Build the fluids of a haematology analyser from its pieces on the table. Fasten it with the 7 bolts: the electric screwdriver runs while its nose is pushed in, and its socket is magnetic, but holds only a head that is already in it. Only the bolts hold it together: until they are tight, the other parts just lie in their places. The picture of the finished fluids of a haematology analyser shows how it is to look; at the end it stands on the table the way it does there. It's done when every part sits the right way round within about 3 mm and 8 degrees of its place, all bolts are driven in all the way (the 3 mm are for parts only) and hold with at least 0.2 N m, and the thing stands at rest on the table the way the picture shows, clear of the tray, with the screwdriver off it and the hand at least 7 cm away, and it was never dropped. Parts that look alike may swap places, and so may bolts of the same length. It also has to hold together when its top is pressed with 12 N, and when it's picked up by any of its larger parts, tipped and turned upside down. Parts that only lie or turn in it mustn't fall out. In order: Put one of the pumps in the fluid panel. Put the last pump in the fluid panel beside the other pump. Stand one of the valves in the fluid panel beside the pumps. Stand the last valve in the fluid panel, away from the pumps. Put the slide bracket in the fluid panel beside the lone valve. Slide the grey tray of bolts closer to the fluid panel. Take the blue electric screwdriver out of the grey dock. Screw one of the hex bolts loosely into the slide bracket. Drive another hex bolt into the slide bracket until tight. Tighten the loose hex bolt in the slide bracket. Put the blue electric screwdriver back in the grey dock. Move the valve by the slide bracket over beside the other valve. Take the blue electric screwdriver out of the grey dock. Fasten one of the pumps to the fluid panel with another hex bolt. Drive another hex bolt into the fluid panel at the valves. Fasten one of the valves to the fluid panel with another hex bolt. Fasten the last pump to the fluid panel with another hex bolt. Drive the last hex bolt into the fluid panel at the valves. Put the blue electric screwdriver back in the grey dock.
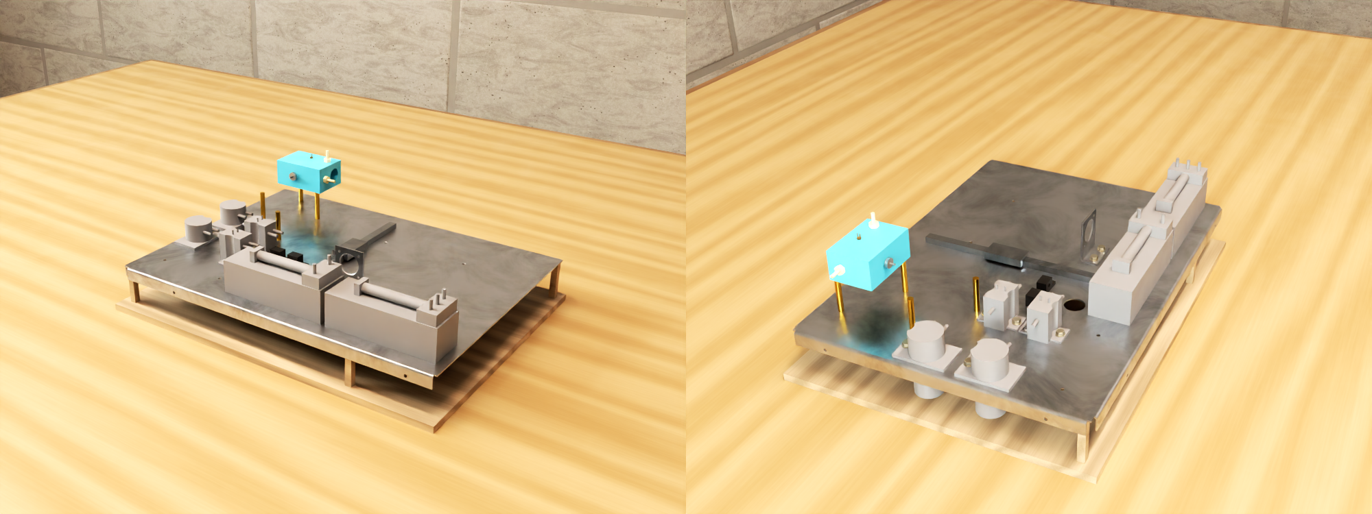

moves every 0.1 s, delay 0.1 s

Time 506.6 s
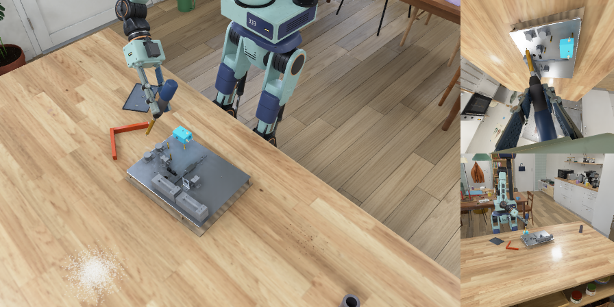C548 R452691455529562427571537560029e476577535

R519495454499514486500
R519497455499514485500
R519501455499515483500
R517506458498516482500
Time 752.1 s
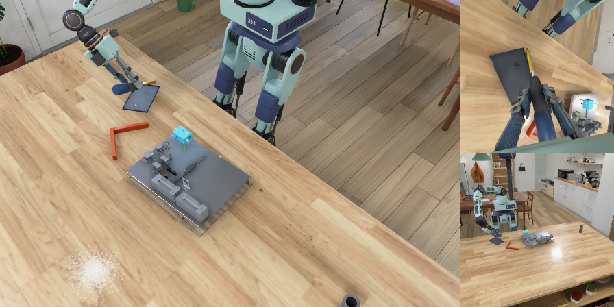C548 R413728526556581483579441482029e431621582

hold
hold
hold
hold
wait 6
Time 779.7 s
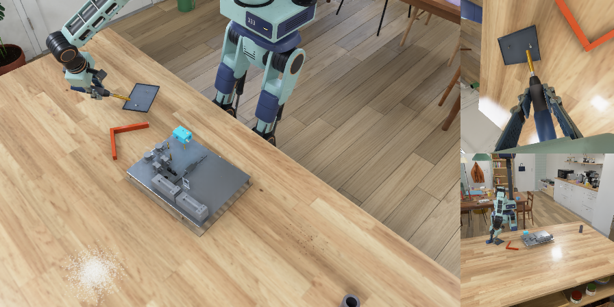C548 R384730518504591542492542410029e449627529

R499505499499500500500
hold
R500499500
hold
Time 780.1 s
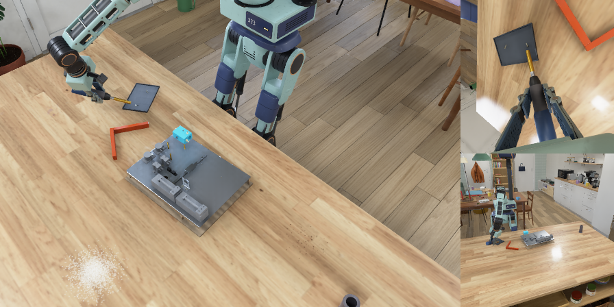C548 R383732518504591541492541409029e449628529

hold
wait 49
R502501498500497501500
R504503496501495501500
R506505494501494501500
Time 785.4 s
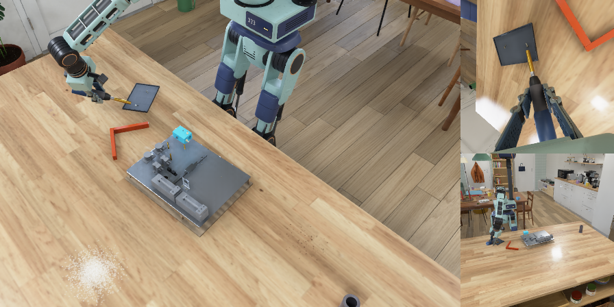C548 R384733518502591541494541409029e450627528

R507507495500493500500
R506505497
R505503499
R505501501
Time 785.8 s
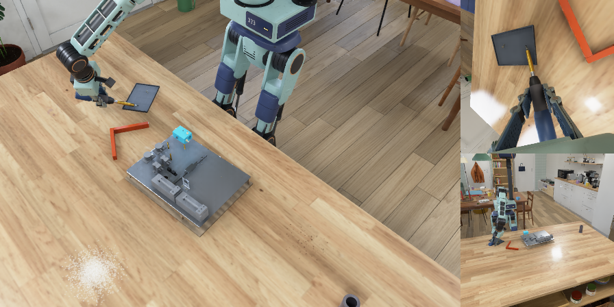C548 R387735516499591542501542409029e451626526

R506501501
R507500501
R508500501500499501500
R512500502500498501500
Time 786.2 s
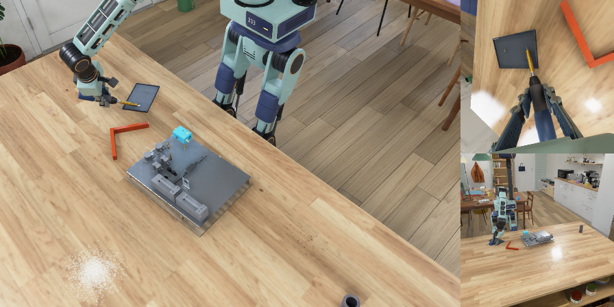C548 R390735517500591541501541409029e453622525

R514500501500497501500
R516500501
R516500501500497501500
R514500498500495500500
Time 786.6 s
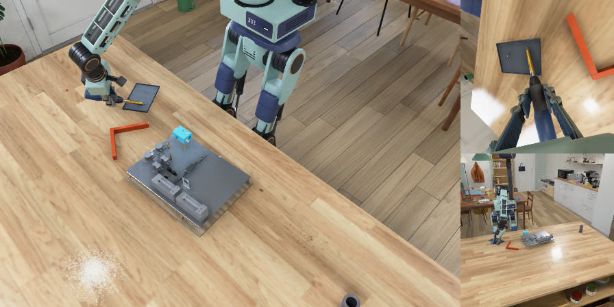C548 R396735517498591541504541409029e457615523

R511500495500492500500
R508500491500489501500
R507499488500486501500
R507500488500485501500
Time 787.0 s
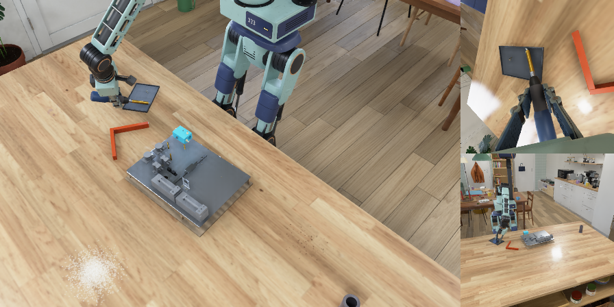C548 R401735515492591541517541411029e461611521

R506500488500485501500
R507500488500485500500
R508500488499485500500
R508500489499485501500
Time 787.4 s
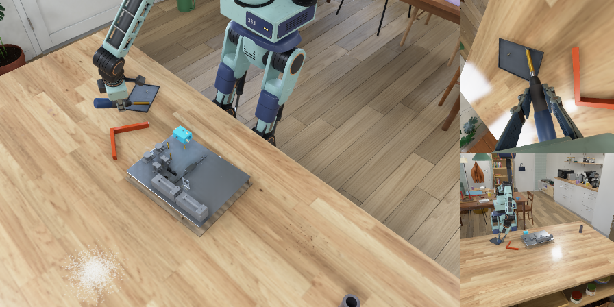C548 R404735510483591538538542417029e466608518

R510500490499485501500
R511500491500485501500
R510500493499486500500
R508500500499490500500
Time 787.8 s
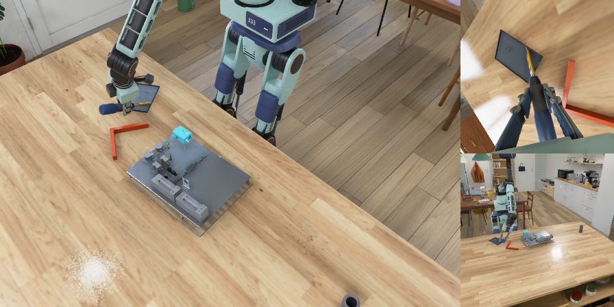C548 R408735505474591533556542428029e471603517

R506500506499494500500
R505500512
R504500515
R503500516
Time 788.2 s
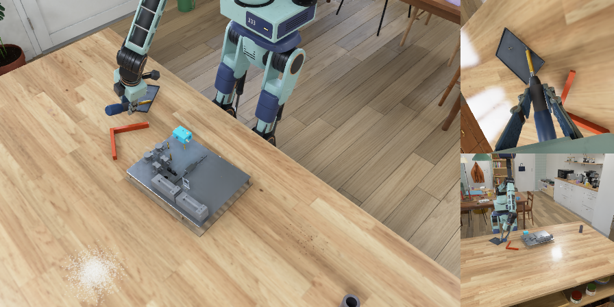C548 R411735509472591530562541433029e472600518

R503500516
R503500515
R502500515
R502500516
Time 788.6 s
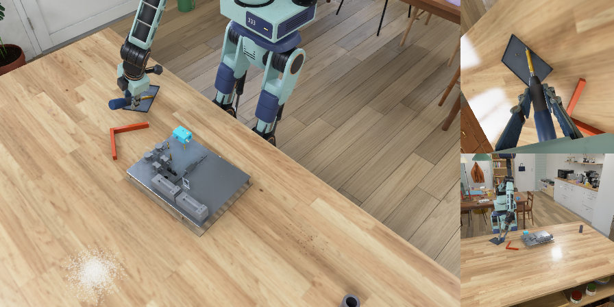C548 R412735516472591530561541433029e473597519

R503499516
R503499515
R503500514500500501500
R503500513
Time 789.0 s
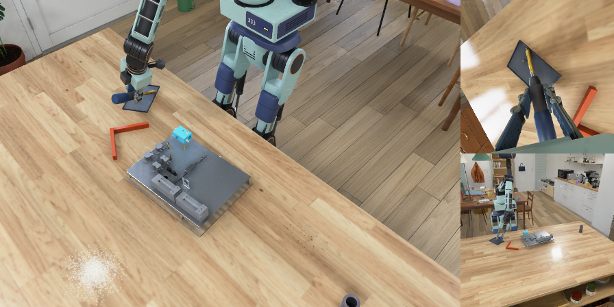C548 R413735523472591530561541432029e473595520

R503500512
R502501508500500500500
R501502505501500499500
hold
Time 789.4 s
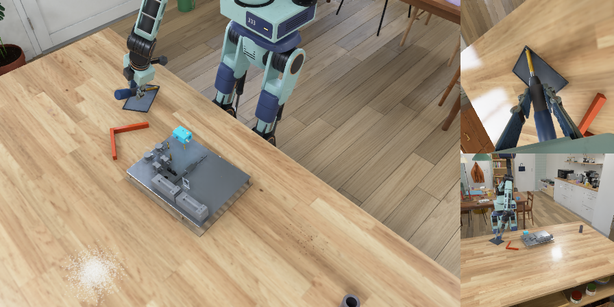C548 R414735527472591531561542433029e474595520

hold
hold
hold
hold
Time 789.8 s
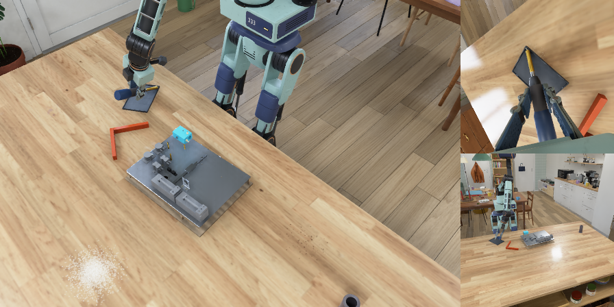C548 R414735527473591531562542433029e473595521

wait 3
R502501502500499501500
R503501501500498501500
R503501500500497500500
R503501500500496500500
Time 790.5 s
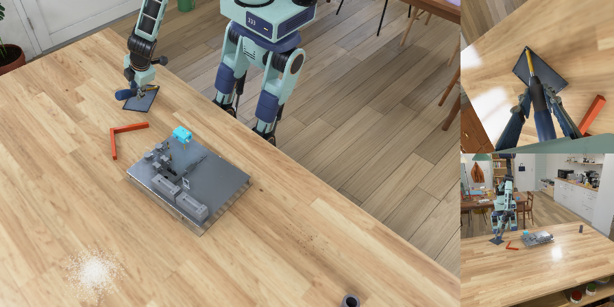C548 R415735526472591531563542435029e474595520

R504501501500496500500
R504500501500496500500
R504501501500496500500
R504501501500497500500
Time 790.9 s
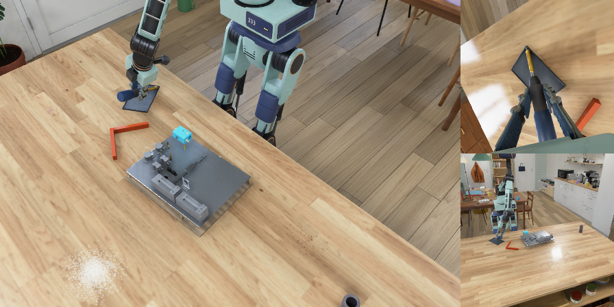C548 R416736526470591529567542439029e476594519

R504501501500497500500
R504501502499496499500
R504501503498496497500
R502501504496496493500
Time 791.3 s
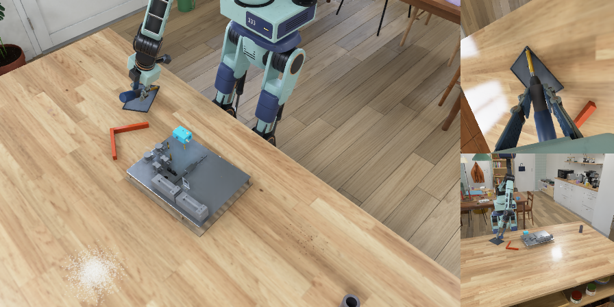C548 R417736525470592526571540442029e476593520

R501502504495495490500
R501501504494495488500
R501501503493494488500
R501501504493494488500
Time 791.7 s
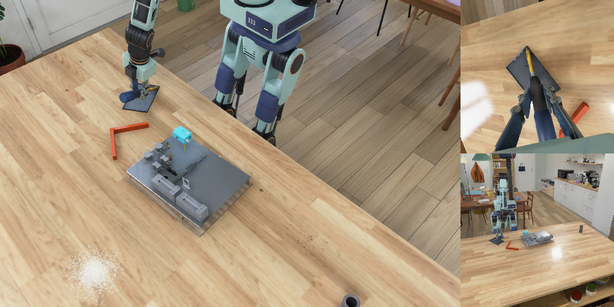C548 R417736525483597517581524446029e462589535

R501501503493494488500
R501501503493494487500
R501501504493493487500
R501501503493494488500
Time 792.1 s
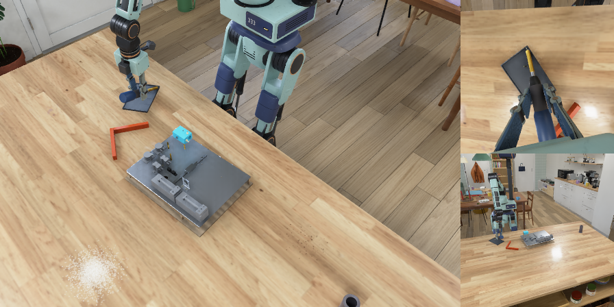C548 R417736525500600507588503454029e450591553

R501500503493494488500
R502500503493493488500
R502500503493493487500e480521535
R501501503494494487500
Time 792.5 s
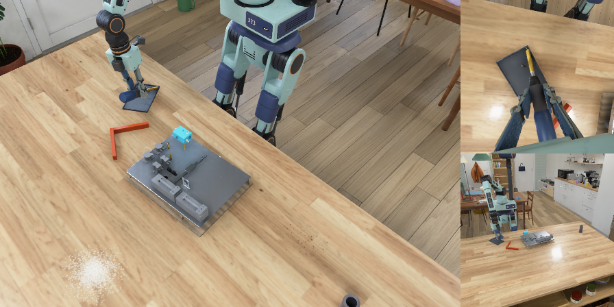C548 R417735525518598498592483463029e441598568

R501501503494494487500
R501500503493494488500
R501500503493494488500
R501501502493493488500
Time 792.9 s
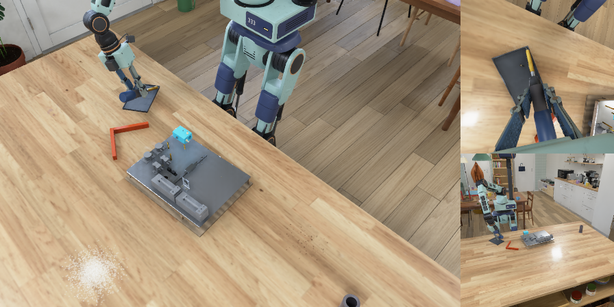C548 R416735526536593491589463474029e435608577

R501501502494493487500
R501501502493493488500
R501501502493493488500
R500501501493494488500
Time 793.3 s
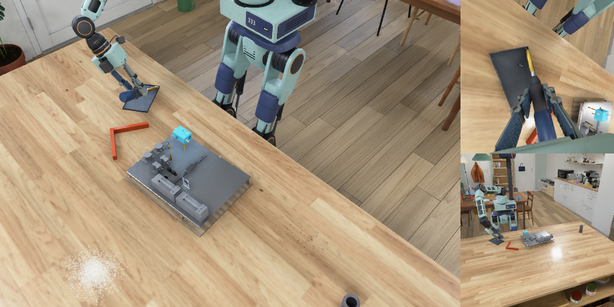C548 R416735526553584488583446487029e431622579

R500501501493494488500
R501501501493493488500
R501501501494494490500
R501501501496496493500
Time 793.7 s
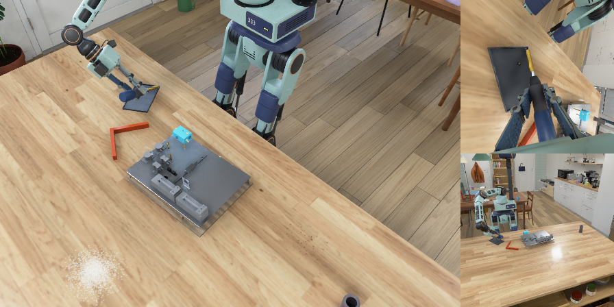C548 R416735526568572487572431500029e430637576

R500500500497498497500
R499497500
R497492500499502500500
R494485501499505500500
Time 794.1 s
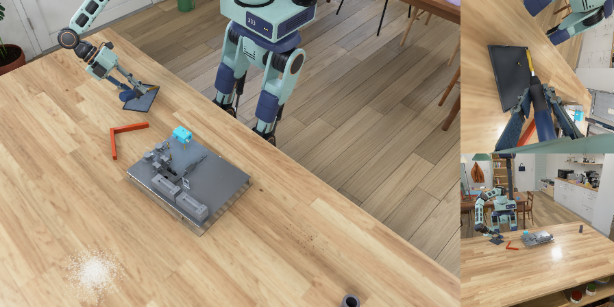C548 R416734526570570486570429502029e430639576

R493483502500507500500
R494486502500506500500
R497491501500504499500
hold
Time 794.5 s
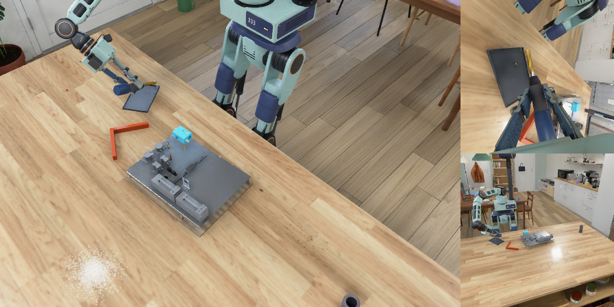C548 R413729527569569480570429496029e429635580

hold
hold
hold
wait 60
R499498501501501502500
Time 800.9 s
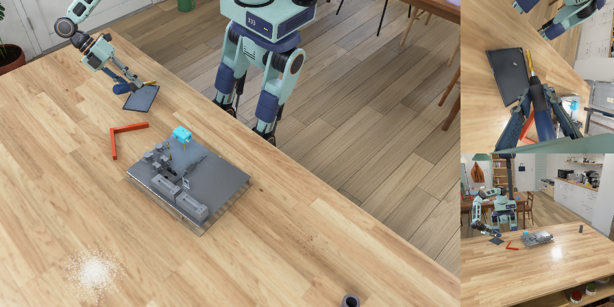C548 R413728526569569479570429495029e429635580

R498497502503503503500
R496495505507506505500
R495493507511509507500
R494492510514512511500
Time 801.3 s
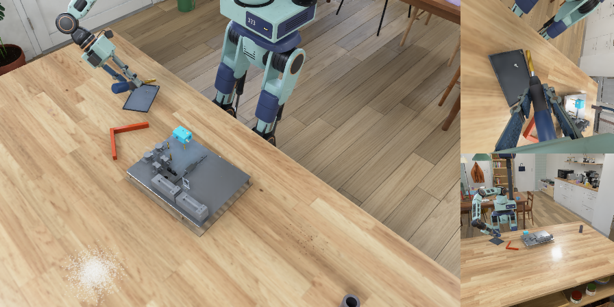C548 R412727528562576481574435482029e430626581

R493492512516515513500e510455505
R491491513517518514500
R491492513516519514500
R491493513514520514500
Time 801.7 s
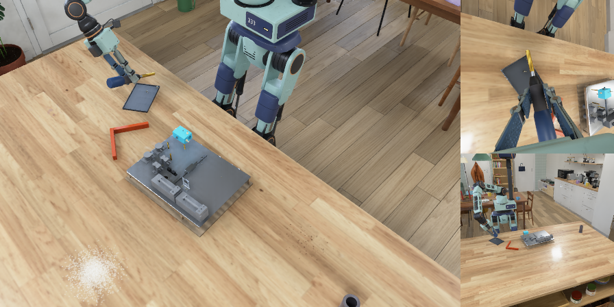C548 R408724534541591488576460449029e436606582

R492493514513521514500
R492494515511523514500
R492494515509524514500
R493495516507525513500
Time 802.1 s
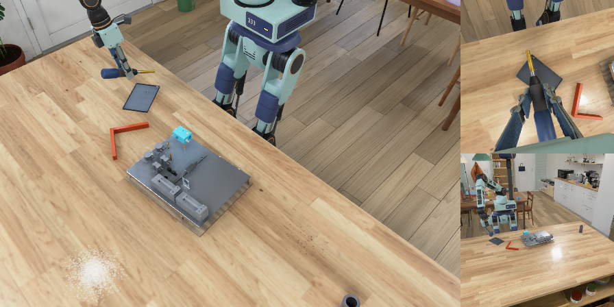C548 R405722539520598494562482423029e442594579

R493495516506525512500
R494496516503526511500
R495496516501527510500
R496497518499527509500
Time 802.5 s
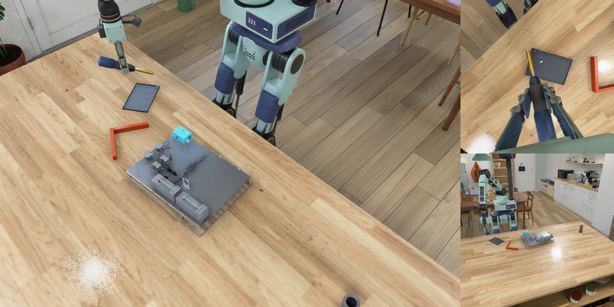C548 R402721547499600496523496403029e452581573

R496498518496527507500
R498500518494528505500
R499502519493528503500
R499504518491527502500
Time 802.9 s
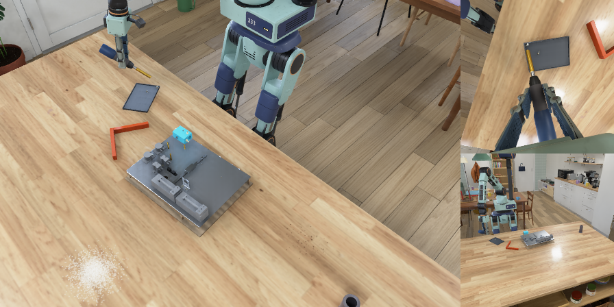C548 R401721554489599492487490401029e454578574

R500504519490526500500
R500505519489526498500
R500507518489524498500
R500512514491518498500
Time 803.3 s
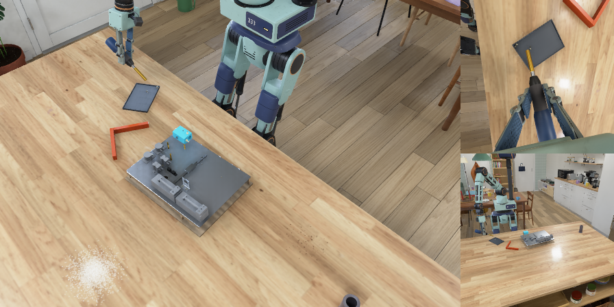C548 R400724563484597481445476420029e453579590

R501517508495512499500
R500516503498506499500
R500511500
R500505501
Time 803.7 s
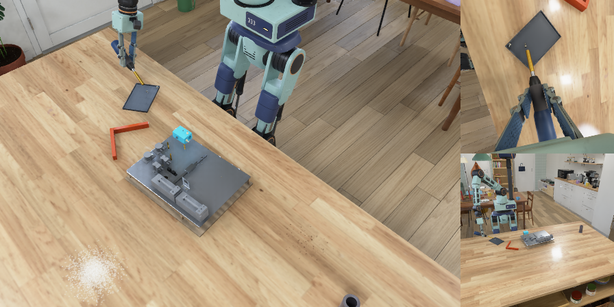C548 R400731565484596478436473428029e449585595

R500501501
hold
hold
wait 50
R502501499500501501500
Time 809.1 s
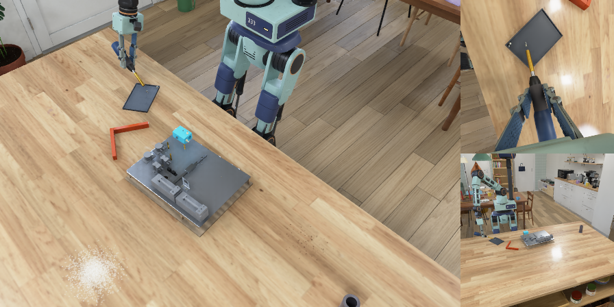C548 R400731565483596478437473428029e449585595

R504504498500502501500
R506507497500502500500
R506507497500502500500
R506505497
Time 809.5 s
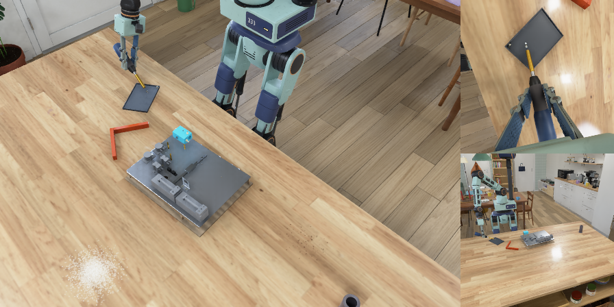C548 R402734564482596479435472429029e447587595

R505502496500501500500
R504500495
R504500495500500500500
R505499493
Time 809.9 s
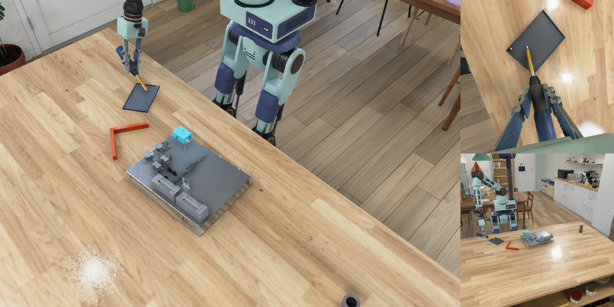C548 R404735563482596479434472430029e447587594

R505499492
R506499489
R508499488
R509499487
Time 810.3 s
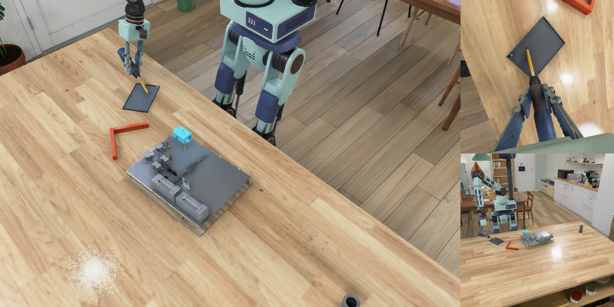C548 R407735559482596479434472430029e447586590

R509500489500501500500
R509500494500506500500
R511500501500511500500
R512499506500514500500
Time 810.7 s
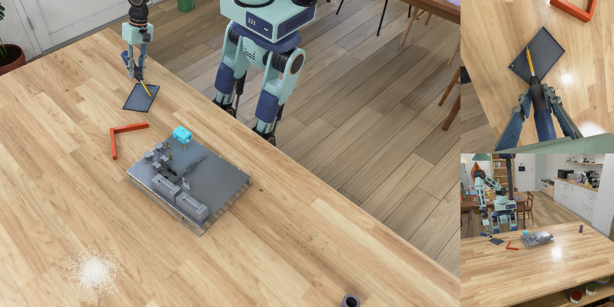C548 R411735555481596480430472435029e448585588

R513499507501515500500
R513499506501515500500
R513500504501515500500
R512500502500513500500
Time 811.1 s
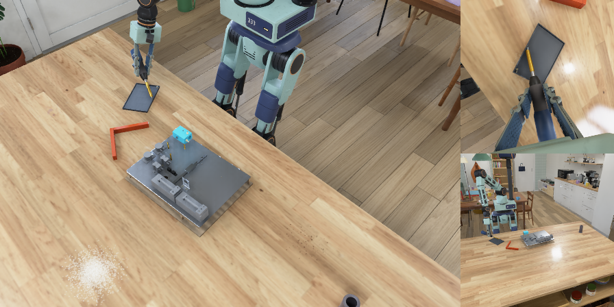C548 R416735558477596485417472452029e449583586

R510500500500512500500
R505500494501508500500
R500500488
R498500485
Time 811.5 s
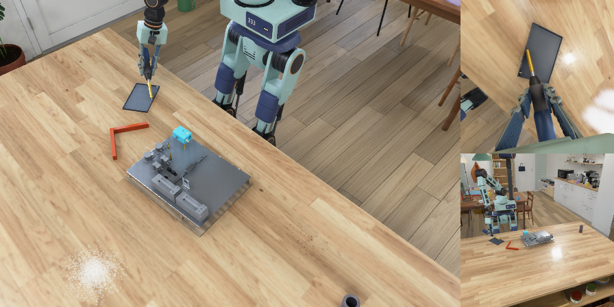C548 R420735556475596488411472465029e450583582

R497500485
R497500485
R497500485
R497501485
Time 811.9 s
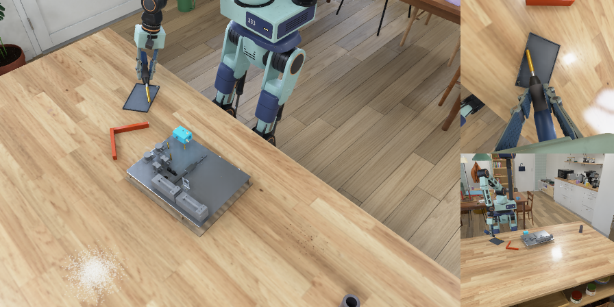C548 R418735550475596488411473465029e450583575

R498501485
R499501489500500500500
R500502493
R500501496500500500500
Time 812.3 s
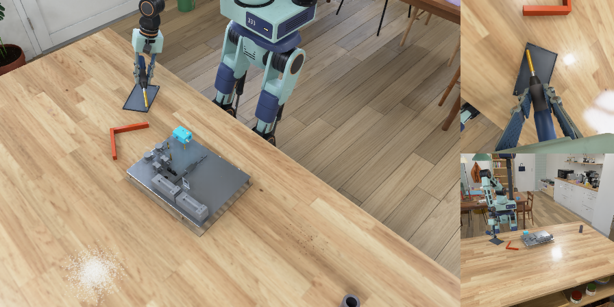C548 R417735544475596487410472465029e450583572

R502501498500501500500
R503501500500502500500
R504501501501503499500
R504500501501503499500
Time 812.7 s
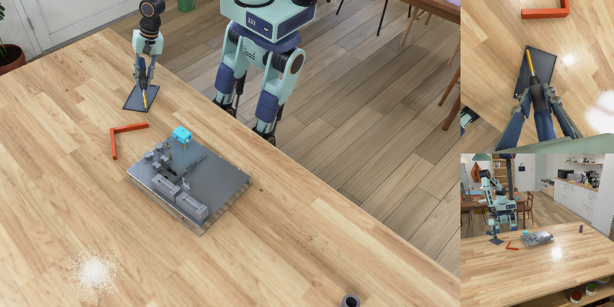C548 R418736543475596487410472468029e449584573

R504500500501502500500
R504500500501503500500
R505500501501503499500
R505500501501503499500
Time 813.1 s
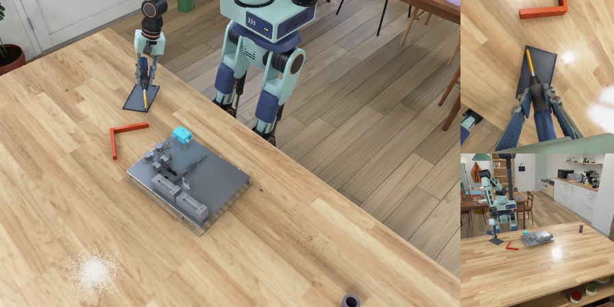C548 R419736544474596488408472474029e450584572

R505500501501503499500
R504500500501502498500
R503501499501502497500
R503501499502503494500
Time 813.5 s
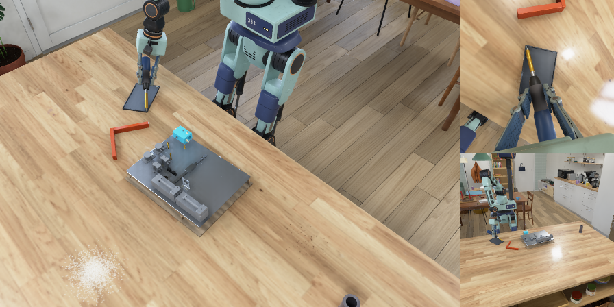C548 R421736544475596490406473479029e451583570

R502502499502504490500
R501502499502505487500
R501501499503505487500e516507443
R501501498504505488500
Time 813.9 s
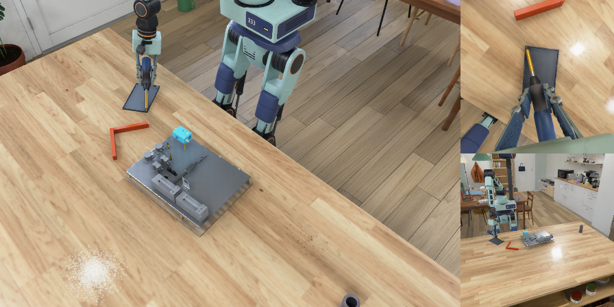C548 R421736544489599491402488487029e456583553

R501501498504505487500
R501501499503506486500
R501501499503506487500
R501501499503506487500
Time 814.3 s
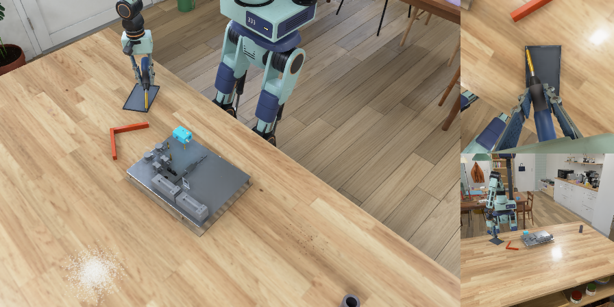C548 R420736544509599493400508496029e456590543

R501501498503506487500
R500501498503505487500
R500501498503505487500
R501502498503506487500
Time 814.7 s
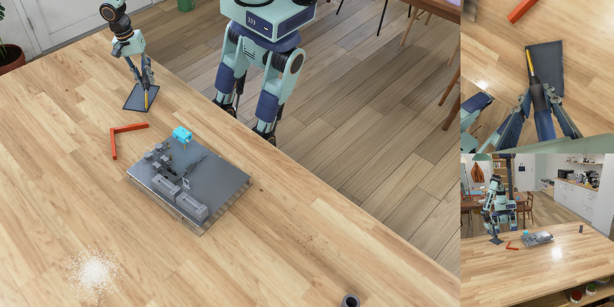C548 R420736543527596494404528505029e451598541

R501502499503506487500
R501502499503506487500
R501502499502506487500
R502502499502506487500
